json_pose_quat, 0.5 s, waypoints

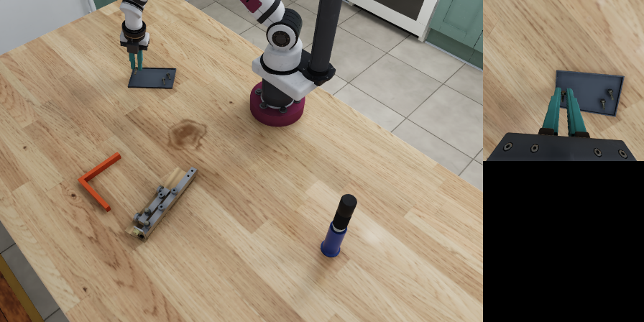R 230 -418 48, 5 -21 -98, -66 72 -19, 11. Camera 710 585 940, -41 -43 -80, -72 69 0
{"arm": {"position": [0.230, -0.418, 0.048], "rotation": [0.017, 0.356, -0.928, 0.107], "gripper": 0.011}}

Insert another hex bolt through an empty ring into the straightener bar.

{"arm": {"position": [0.324, -0.247, 0.080], "rotation": [0.223, 0.494, -0.816, 0.202], "gripper": 0.007}}
